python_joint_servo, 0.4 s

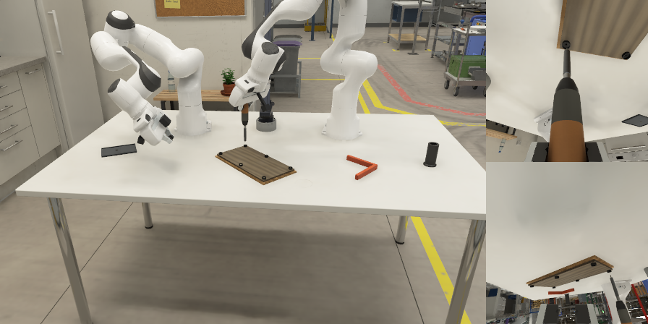R joints -96 63 76 144 -36 50 -78, 466 -335 882, -16 62 -77, -99 -9 13, 14. L joints 35 -2 25 146 52 34 -108, 272 -65 956, -26 -40 -88, 82 -57 1, 30. Camera 1842 161 1439, -90 -14 -42, -14 99 -3
right.servo_j([-1.677, 1.093, 1.335, 2.515, -0.634, 0.865, -1.354])
right.gripper.move(0.014)
left.servo_j([0.612, -0.032, 0.429, 2.540, 0.899, 0.600, -1.887])
left.gripper.move(0.030)

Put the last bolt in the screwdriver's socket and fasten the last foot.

right.servo_j([-1.899, 0.943, 1.384, 2.573, -0.720, 0.906, -1.351])
left.servo_j([0.614, -0.011, 0.432, 2.541, 0.912, 0.580, -1.904])
left.gripper.move(0.000)
